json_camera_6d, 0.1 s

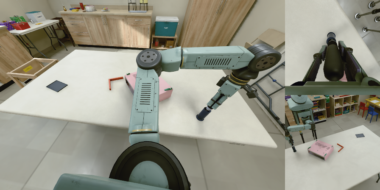R 379 39 498, -2 66 75, -77 47 -44, 32. Base. Camera 574, 0 -66 -75
{"arm": {"position": [0.379, 0.039, 0.498], "rotation": [0.641, 0.582, -0.499, -0.767, 0.468, -0.439], "gripper": 0.032}, "base": [0.000, 0.000, 0.000]}

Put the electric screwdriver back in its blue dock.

{"arm": {"position": [0.379, 0.045, 0.504], "rotation": [0.643, 0.582, -0.498, -0.765, 0.470, -0.440], "gripper": 0.000}, "base": [0.000, 0.000, 0.000]}
